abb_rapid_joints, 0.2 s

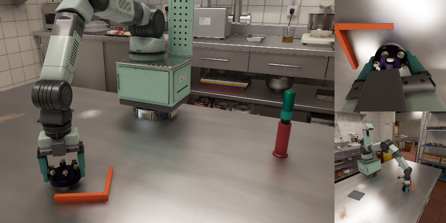R joints 1 68 11 74 -16 40 -24, 580 26 33, -1 0 -100, 64 -77 -1, 83. Camera 1084 568 480, -84 -40 -36, -42 91 0
MoveAbsJ [1.0,68.1,11.2,73.7,-16.0,39.9,-24.0], vmax, fine, tool0;
g_MoveTo 83.3;

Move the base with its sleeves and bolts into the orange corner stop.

MoveAbsJ [0.0,69.9,10.9,70.1,-15.9,41.0,-23.3], vmax, fine, tool0;
g_MoveTo 73.5;
